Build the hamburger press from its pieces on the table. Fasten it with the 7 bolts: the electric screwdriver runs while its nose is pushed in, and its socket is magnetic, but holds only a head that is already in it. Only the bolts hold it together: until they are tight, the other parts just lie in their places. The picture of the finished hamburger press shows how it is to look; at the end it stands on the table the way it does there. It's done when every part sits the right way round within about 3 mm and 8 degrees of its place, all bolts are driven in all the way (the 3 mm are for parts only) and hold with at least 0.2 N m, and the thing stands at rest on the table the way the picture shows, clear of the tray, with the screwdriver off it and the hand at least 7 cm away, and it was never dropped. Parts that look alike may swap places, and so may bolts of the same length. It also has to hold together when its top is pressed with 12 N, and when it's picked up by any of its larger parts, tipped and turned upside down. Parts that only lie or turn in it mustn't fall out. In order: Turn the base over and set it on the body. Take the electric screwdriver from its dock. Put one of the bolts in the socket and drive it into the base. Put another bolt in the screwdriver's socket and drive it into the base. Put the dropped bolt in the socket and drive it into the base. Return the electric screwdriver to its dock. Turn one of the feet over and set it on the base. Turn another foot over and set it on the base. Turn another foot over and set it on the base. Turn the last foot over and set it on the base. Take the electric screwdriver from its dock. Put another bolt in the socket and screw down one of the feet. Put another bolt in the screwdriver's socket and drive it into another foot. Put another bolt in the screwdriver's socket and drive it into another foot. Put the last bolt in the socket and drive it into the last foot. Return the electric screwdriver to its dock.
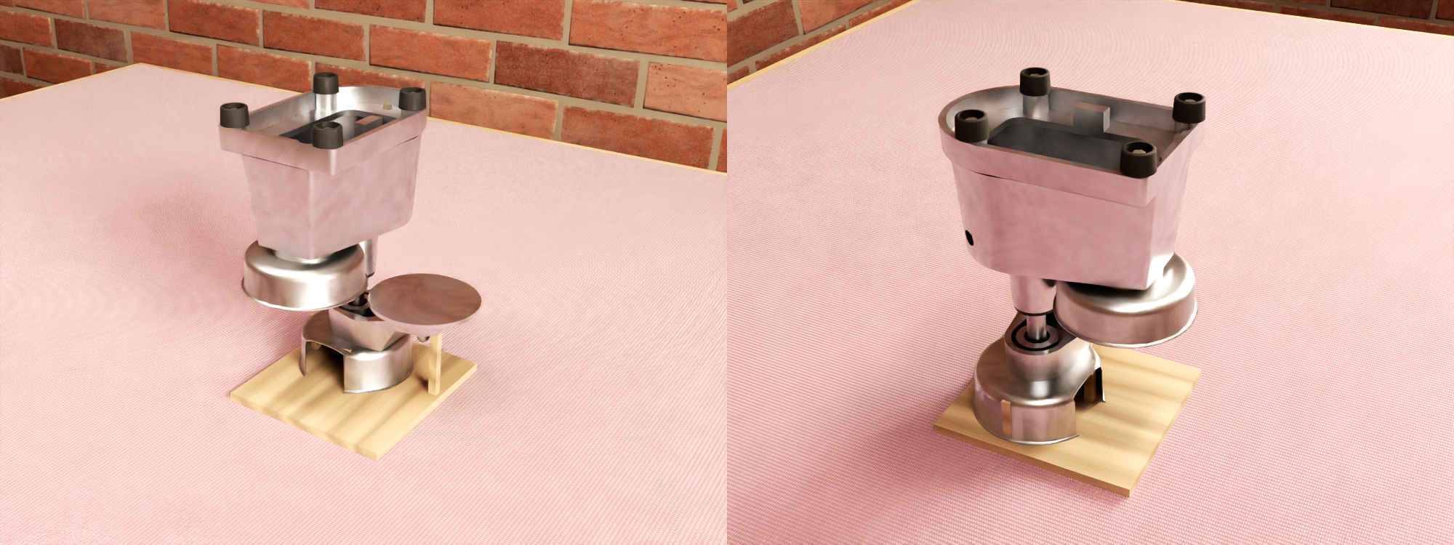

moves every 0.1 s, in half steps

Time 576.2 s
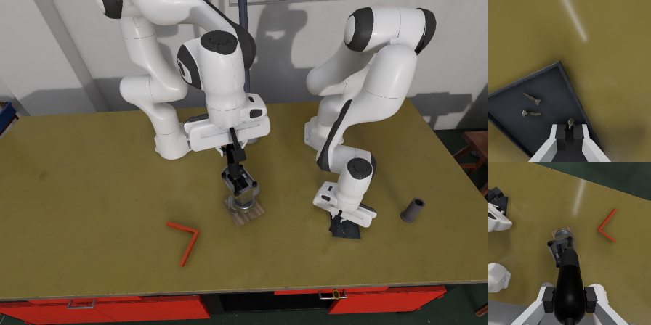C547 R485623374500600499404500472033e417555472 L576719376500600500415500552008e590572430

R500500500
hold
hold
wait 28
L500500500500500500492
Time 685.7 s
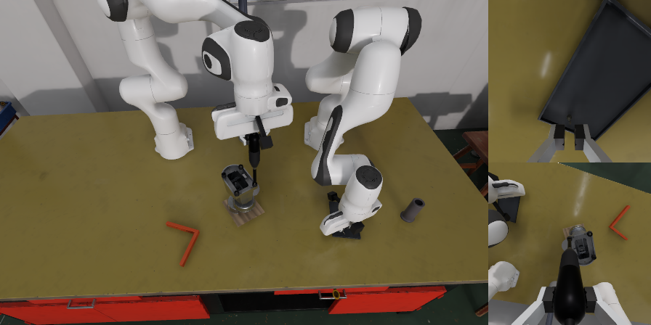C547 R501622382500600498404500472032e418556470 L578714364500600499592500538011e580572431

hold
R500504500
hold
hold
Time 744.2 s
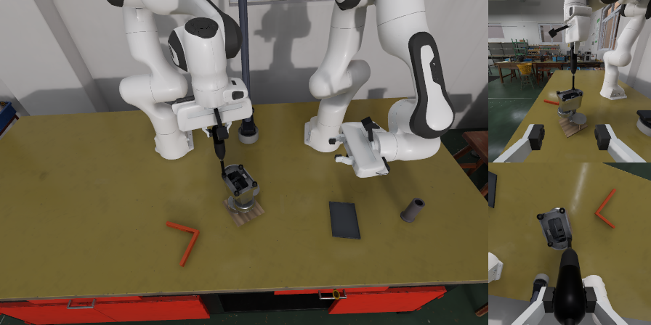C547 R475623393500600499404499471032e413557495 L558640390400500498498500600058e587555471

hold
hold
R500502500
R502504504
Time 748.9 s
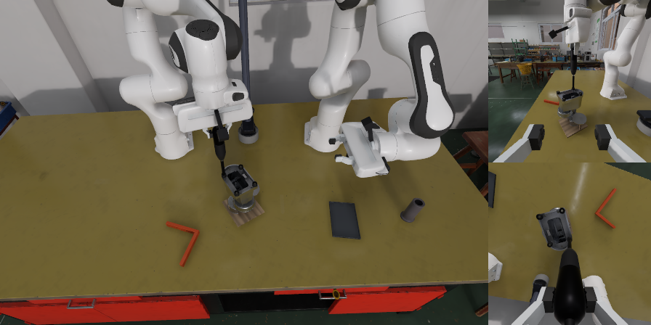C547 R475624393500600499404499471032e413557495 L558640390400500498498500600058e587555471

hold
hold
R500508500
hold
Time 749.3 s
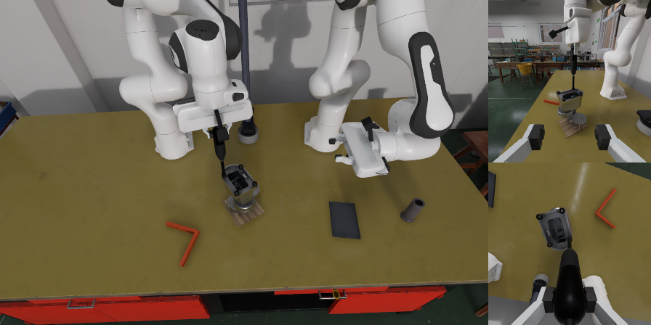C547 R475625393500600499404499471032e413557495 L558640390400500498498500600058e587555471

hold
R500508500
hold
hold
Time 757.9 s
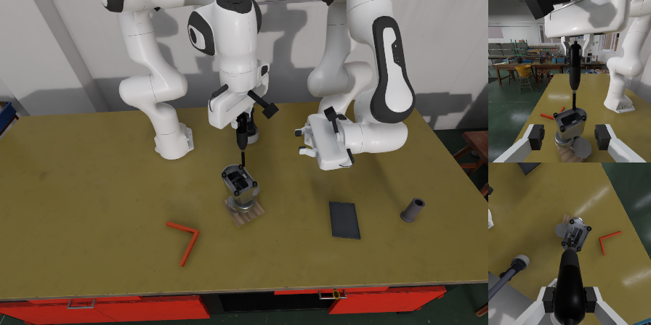C547 R494613392500600499443499418032e414555483 L531629389400501498498500600058e579555484

R571498492500444498500
R576502490500444498500
R579504491500444498500
R579508491500448500500
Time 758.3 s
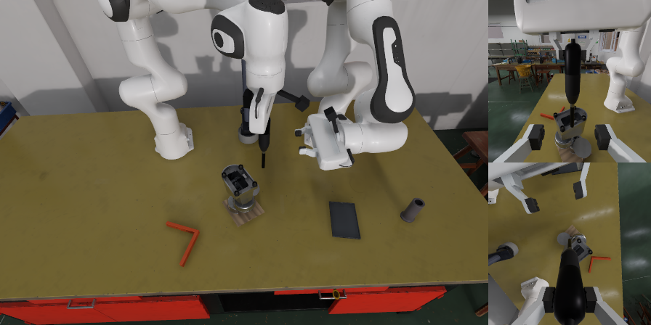C547 R510613390500600500481500402032e418556471 L531629389400501498498500600058e579555484

R575506492498456500500
R557506494500468498500
R537502496500480498500
R515500496500492498500
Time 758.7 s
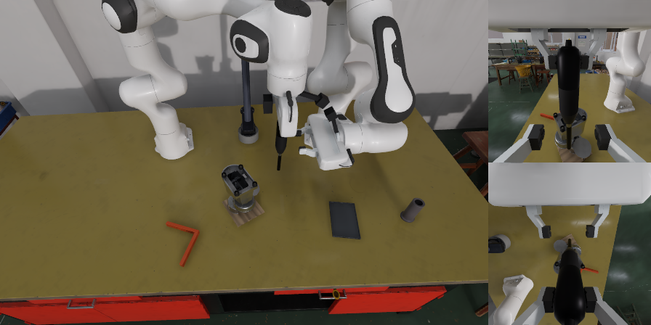C547 R520615388500600500502500400032e423558461 L531629389400501498498500600058e579555484

hold
hold
hold
R500498500
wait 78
L498502500
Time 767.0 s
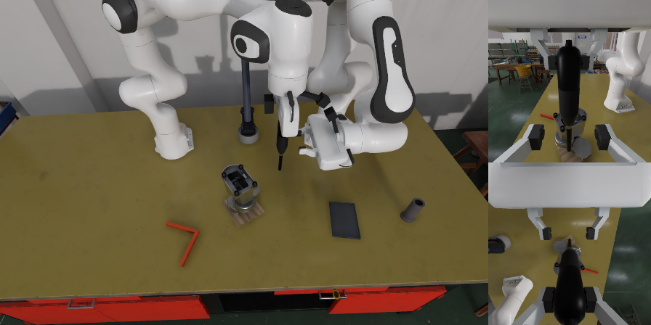C547 R521615389501600500502500400032e424558460 L531629389400500498498500600058e579555483

L492502499
L482502498
L472502497500500502500
L466504496
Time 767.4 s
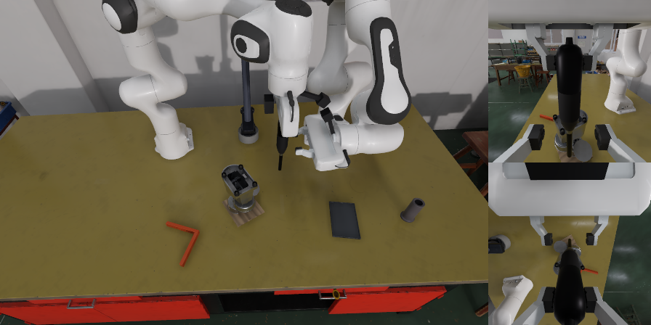C547 R521615389501600500502500400032e424558460 L529630389400500498498500600058e579555483

L466504498
L466500498
L468498499
L474498499
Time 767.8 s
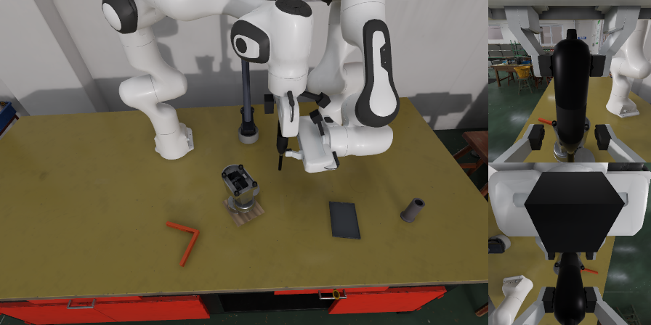C547 R521615389501600500502500400032e424558460 L522630388400500498498500600058e578555482

L482500502
L492500501
L498500500
hold
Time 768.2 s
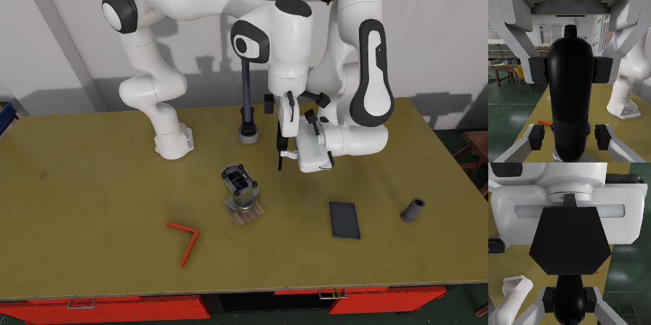C547 R521615388501600500502500400032e424558460 L518630388400500498498500600058e578555482

L500500500500500500460
L500500500500500500460
L500500500500500500460
L500500500500500500460
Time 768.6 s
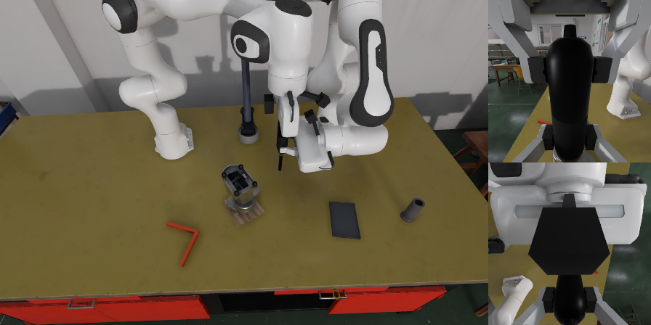C547 R521615388501600500502500400032e424558460 L518630388400500498498500600032e578555482

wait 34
R500498500500500500524
R500500500
hold
hold
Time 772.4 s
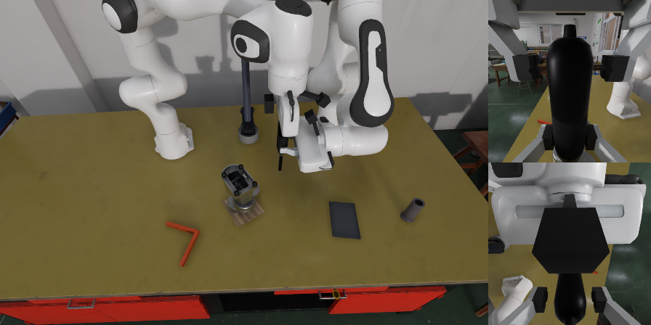C547 R521615388501600499502499400056e424558460 L518630388400500498498500600032e578555482

hold
hold
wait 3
R500496500
R500488500
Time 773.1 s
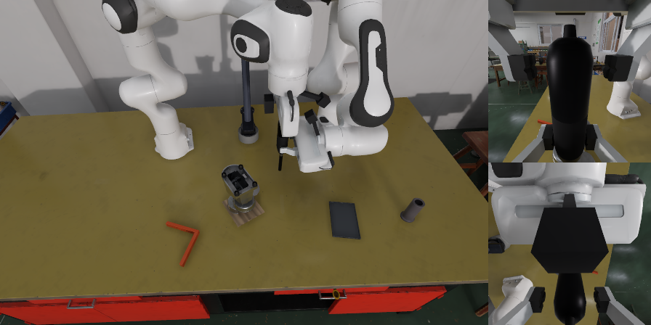C547 R521614388501600500502499400056e424558460 L518630388400500498498500600032e578555482

R500476500 L504498500
R500462500 L510498501
R492452501 L524500501
R480448502500498500514 L538500502500502500500
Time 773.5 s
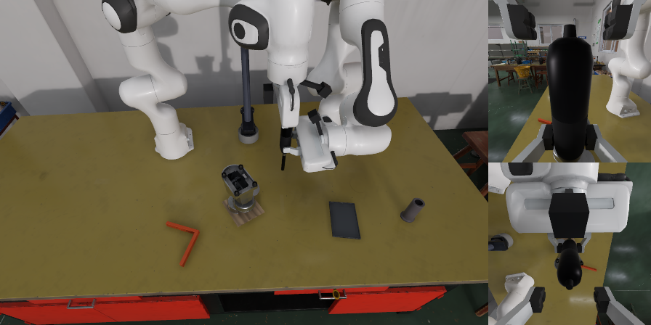C547 R519606389501600499502499400056e423558461 L522630388400500498498500600032e578555482

R458456499 L554502502500508500500
R434470497 L568506499498518500500
R414482497 L585512499500528500500
R404490498 L595514500500534500500
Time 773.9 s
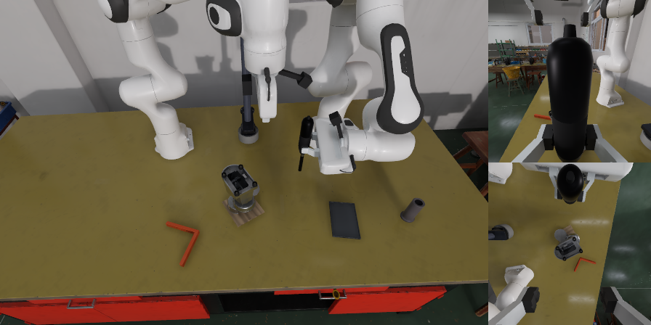C547 R505600388501600499503499400070e419556469 L537632389401500512512500599032e582555475

R398496499 L600514501500540500500
R396502499 L604516501500542500500
R398502499 L605520497502544500500
R398502499 L603520493502544502500
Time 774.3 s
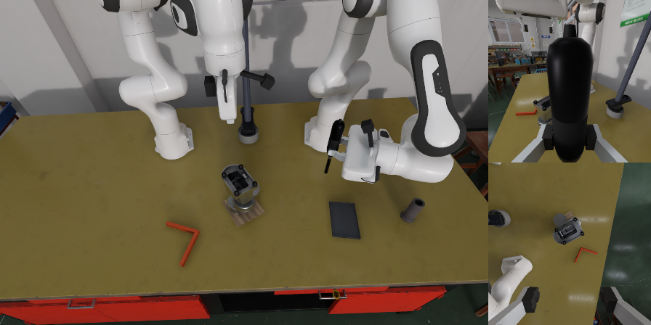C547 R486600388501600499503499400070e412555483 L555635389407501536536501593032e592558458

R396502499 L603520493502548502500
R395504501 L607520494502548500500
R394504498 L605520493500548500500e551552421
R395504501500502502500e489510545 L603518493500550500500
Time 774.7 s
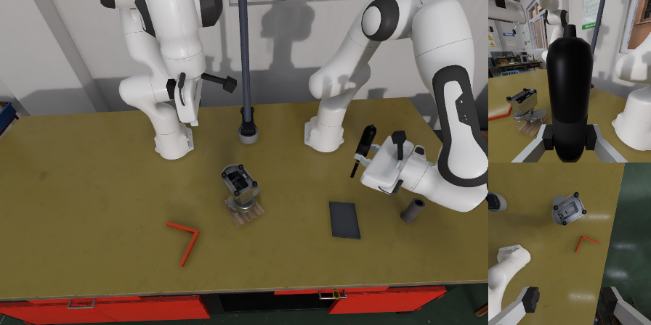C547 R464601388501600499503499400070e407556494 L577639387423501564564500577032e602567440

R403502499 L603516493502550500500
R416502499 L605518493502552500500
R436504497 L606522491502554500500
R458504497 L602524491502556500500
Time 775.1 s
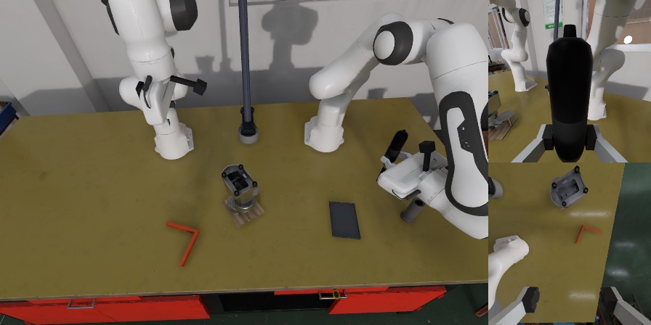C547 R446602388501600499502499400070e405558501 L599643386450501587587500550032e609579427

R478502500 L600526489502556500500
L602528487502556500500
L602532483502558500500
L601534481500560498500
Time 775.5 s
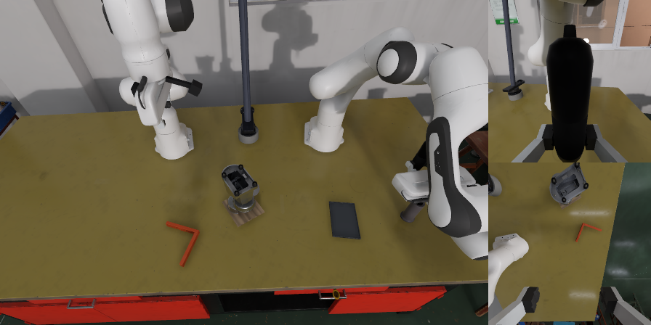C547 R444602388501600499502499400070e405558501 L623650383491501600600500509032e612590419

L593536478500558498500
L585538479500552498500
L566540483502542500500
L545538489500530500500
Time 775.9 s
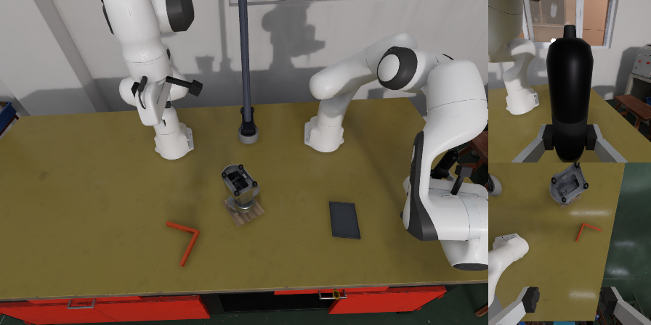C547 R444602388501600499502499400070e405558501 L639657379523500597597500477032e612594416

L525528495500520500500
L508520499
L500512500
hold
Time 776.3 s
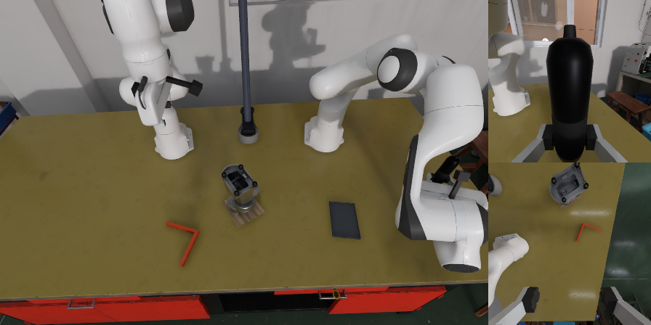C547 R444602388501600499502499400070e405558501 L641661379529500596596500471032e612595416

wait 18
L500500500
L500502502
L502510502
L502522504
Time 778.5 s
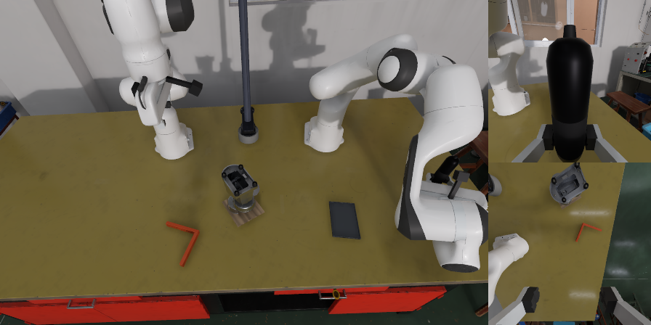C547 R444602388501600499502499400070e405558501 L641662379529500596596500471032e612595415

L502534504e513518493
L500544500
L502552498
L500562500
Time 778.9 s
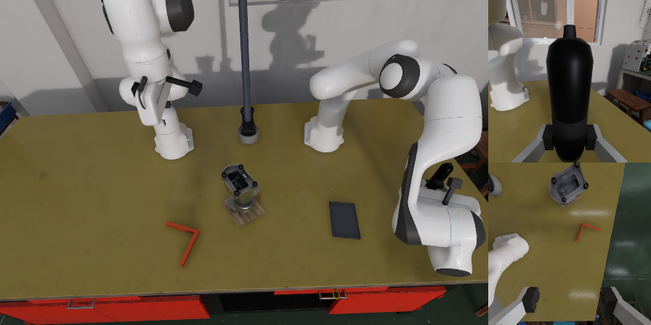C547 R444602388501600499502499400070e405558501 L641671379529500596596500471032e614600413

L502564502
L498562500
L500550500
L500536500
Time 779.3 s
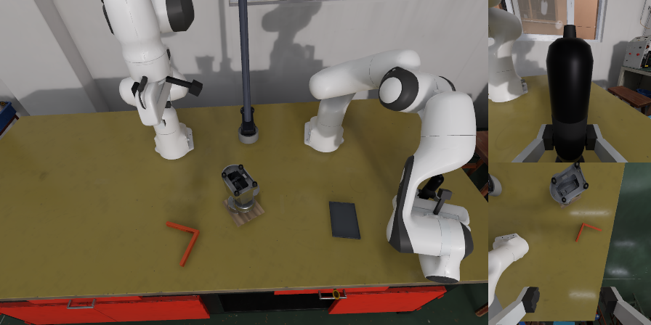C547 R444602388501600499502499400070e405558501 L641683379529500596596500471032e615608410

L502524502
L500518502
L500514502
L500508500
